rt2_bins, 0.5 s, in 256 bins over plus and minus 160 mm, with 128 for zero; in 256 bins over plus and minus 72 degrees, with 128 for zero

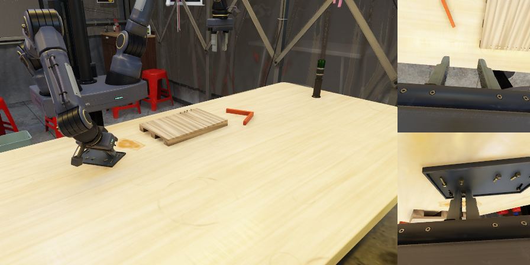R 496 -127 19, -39 54 -74, -81 -59 0, 6. L 399 451 302, 0 0 -100, 1 -100 0, 48. Base. Camera 1380 -455 477, -72 57 -40, 63 78 0

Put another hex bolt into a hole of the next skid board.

0 128 135 139 129 124 131 255 128 128 128 128 128 128 145 128 128 128
